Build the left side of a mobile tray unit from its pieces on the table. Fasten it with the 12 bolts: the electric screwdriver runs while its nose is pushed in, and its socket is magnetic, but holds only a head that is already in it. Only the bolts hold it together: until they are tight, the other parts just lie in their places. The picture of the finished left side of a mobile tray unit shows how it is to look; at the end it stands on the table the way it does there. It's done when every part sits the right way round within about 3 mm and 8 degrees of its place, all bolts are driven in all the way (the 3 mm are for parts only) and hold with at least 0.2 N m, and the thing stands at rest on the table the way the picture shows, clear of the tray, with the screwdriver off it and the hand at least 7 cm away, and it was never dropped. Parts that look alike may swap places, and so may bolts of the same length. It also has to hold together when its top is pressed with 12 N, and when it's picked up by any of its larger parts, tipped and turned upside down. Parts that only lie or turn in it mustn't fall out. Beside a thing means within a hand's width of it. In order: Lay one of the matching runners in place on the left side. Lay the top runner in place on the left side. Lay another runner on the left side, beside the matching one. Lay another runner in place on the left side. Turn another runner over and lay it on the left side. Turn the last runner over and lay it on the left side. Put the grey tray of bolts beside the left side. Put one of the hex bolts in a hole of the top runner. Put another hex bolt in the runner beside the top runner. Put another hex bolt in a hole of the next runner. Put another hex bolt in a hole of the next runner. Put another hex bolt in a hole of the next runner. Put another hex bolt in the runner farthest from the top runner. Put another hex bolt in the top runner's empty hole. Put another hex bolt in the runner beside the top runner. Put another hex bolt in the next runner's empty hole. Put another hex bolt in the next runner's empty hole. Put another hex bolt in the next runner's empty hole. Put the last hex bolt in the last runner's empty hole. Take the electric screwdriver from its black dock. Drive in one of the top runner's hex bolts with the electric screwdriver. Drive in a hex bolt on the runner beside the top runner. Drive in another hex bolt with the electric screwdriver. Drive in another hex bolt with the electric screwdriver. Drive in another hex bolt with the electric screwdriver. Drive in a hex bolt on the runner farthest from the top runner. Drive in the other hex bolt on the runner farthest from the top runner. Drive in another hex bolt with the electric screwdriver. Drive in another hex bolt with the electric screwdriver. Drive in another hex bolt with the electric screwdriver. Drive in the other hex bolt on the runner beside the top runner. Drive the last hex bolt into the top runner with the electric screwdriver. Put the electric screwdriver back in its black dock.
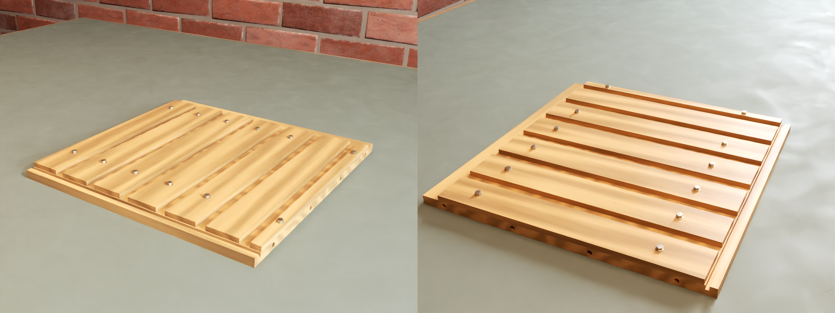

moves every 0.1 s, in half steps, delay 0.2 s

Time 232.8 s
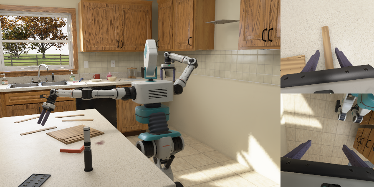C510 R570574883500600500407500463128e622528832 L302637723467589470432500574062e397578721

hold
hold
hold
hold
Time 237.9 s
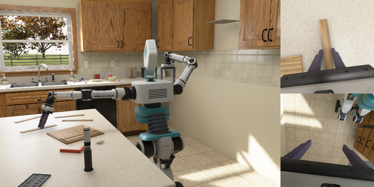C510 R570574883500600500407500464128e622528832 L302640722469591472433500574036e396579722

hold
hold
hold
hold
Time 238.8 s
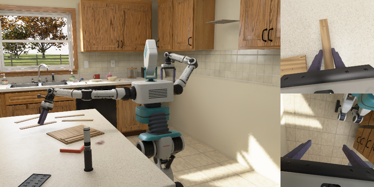C510 R571575880500600499407500464128e624528827 L303636720469591471433501574036e398579718

L500498500 B446500499
B448500500
B456500500
B469500500
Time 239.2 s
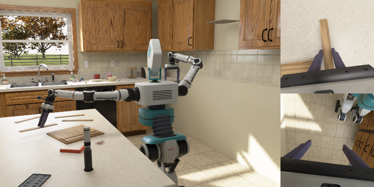C510 R580574859500600500407500464128e632528805 L312636699469591472433500574036e406579696

B484500500
hold
hold
L500500500
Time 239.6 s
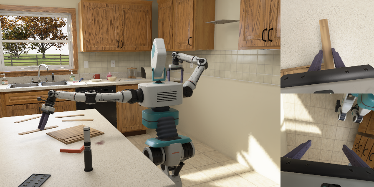C510 R584574847499600500407500464128e636528797 L316636688469591472433500574036e410579688

hold
hold
hold
hold
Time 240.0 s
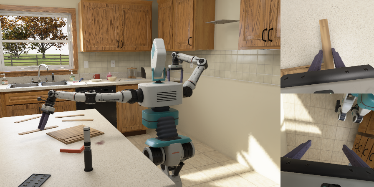C510 R584574848500600500407500464128e636528797 L316636688469591472433500574036e410579688

hold
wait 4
L494494499495504505500
L487484495489508513500
L479474490484514522500
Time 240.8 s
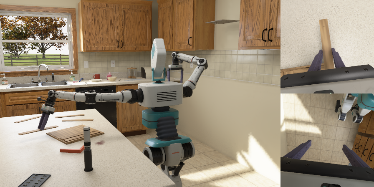C510 R584574848500600500407500464128e636528797 L315636688467590471434500575036e410579688

L472466487479522527500
L468462488473526529500
L469458490471528532500
L473460491471530530500
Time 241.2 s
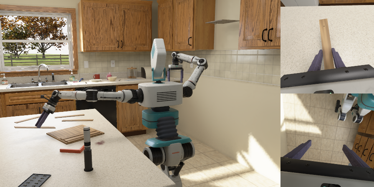C510 R584574848500600500407500464128e636528797 L310629685446576463446502584036e415572680

L477462493471532528500
L481468496471534524500
L490472499470536522500
L500478500470538520500
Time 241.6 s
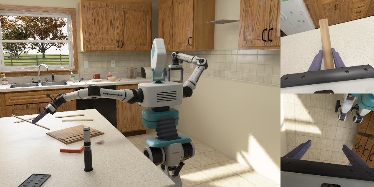C510 R584574848500600500407500464128e636528797 L304620684423553465467513593036e420565673

L508484503470538518500e533484468
L517490506470538516500
L521494508469538514500
L523496509469540510500
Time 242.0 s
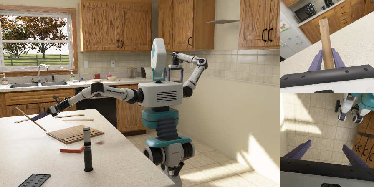C510 R584574848500600500407500464128e636528797 L306617685408535480491532594036e428561666

L523498509469542508500
L525498509468542506500
L525500511470542503500
L525500511470542501500
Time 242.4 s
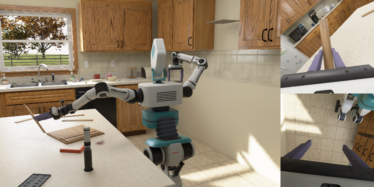C510 R584574848500600500407500464128e636528797 L312616687404526503517554582036e436561659

L527502509470542500500
L529502509471544497500
L529504509471544495500
L531508508471542491500
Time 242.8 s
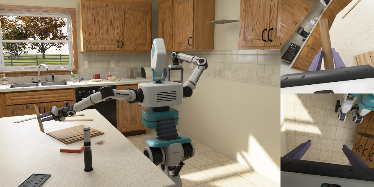C510 R584574848500600500407499464128e636528797 L318617689409530528541570558036e446570650

L531508508471542489500e511534493
L533508508472542487500
L533506508474542485500
L535506506474540483500
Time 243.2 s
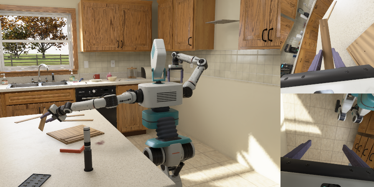C510 R584575848500600500407499464128e635529797 L325618691424545547560576525036e450579647

L539510506474540481500
L545514505475540477500
L551518506475538475500
L559524507475538473500
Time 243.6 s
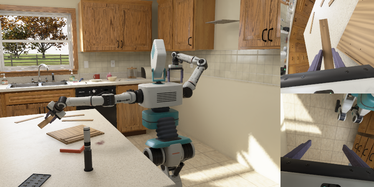C510 R584574848500600500407500464128e635528797 L334620692449565556573567489036e443575651

L569528506476536471500
L575532505476534469500
L579534505476532467500
L585538506478532464500
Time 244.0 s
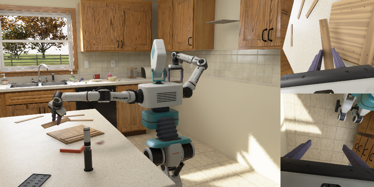C510 R584574848500600500407500464128e635528797 L348626693480583552578545457036e437569656

L587538504480530464500
L585538504480526464500
L579536503482522464500
L557534503487516473500
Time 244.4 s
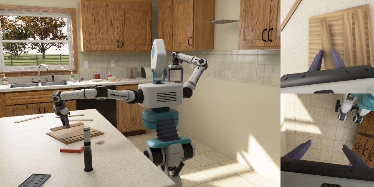C510 R584574848500600500407500464128e635528797 L367635694514591538574515435036e432565661

L534532500492510483500
L516524500
L504514500
L500506500
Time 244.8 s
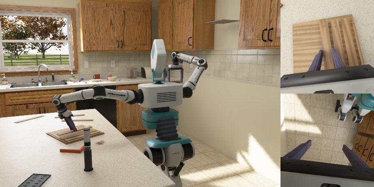C510 R584574848500600500407500464128e635528797 L376641694531591529569500428036e429566664

hold
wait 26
L500502500
L500504500498500498500
L500506500
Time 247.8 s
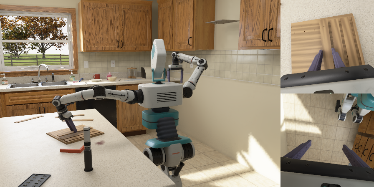C510 R584574848500600500407500464128e635528797 L376642694530591530569500428036e429566664

L500508500
L500508498
L500508500
L500508500
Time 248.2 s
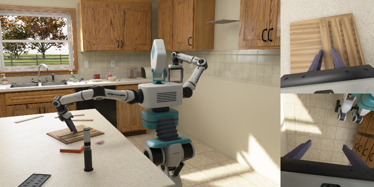C510 R584574848500600500407500464128e635528797 L376644694531591529569499428036e428567664

L500506500
L498504500
L500504500
L500506500
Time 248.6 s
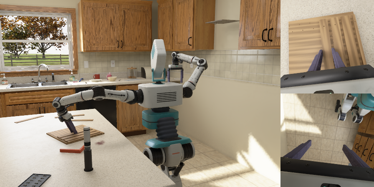C510 R584574848500600500407500464128e635528797 L376645694531591529569499428036e428567664

hold
hold
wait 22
L500506500498500498514
L500506500498500498503
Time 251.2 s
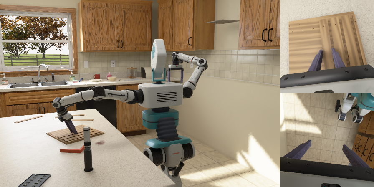C510 R584575848500600500407499464128e635528797 L376645694531591529569500428036e428567664

L500506500500500500500
hold
hold
hold
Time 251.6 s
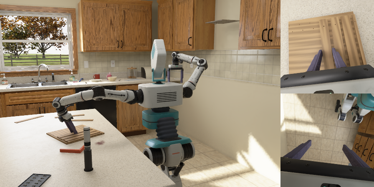C510 R584575848500600500407500464128e635528797 L375645695530591530569500428049e427568664

hold
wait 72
L500504498
L498504496
L493502491
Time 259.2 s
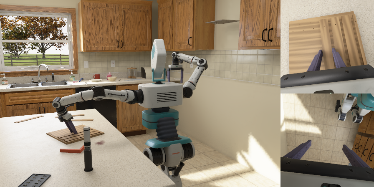C510 R584575848500600500407500464128e635528797 L376645694531591529569500428039e428568664

L484500484
L477496478
L475490477
L475480475
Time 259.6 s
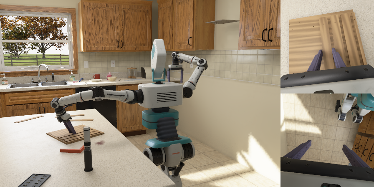C510 R584574848500600500407500464128e635528797 L373645691531590529569499428039e425569666

L473470475
L477464478
L484464484
L491474491
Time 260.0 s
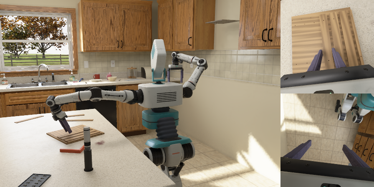C510 R584574848500600500407500464128e635528797 L367639686531590529569499428039e421570671

hold
hold
hold
hold
hold
